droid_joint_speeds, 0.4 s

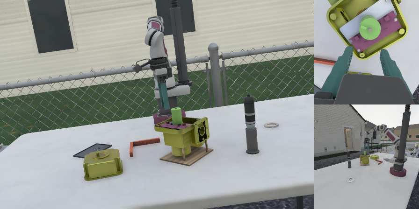R joints 3 40 66 -24 87 -128, 497 -18 974, 1 3 -100, 99 16 2, 46. Camera 1689 -28 1258, -97 -2 -23, 2 99 -14

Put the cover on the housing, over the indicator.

[0.40, 0.09, 0.04, 0.17, -0.27, 0.83, 0.72]
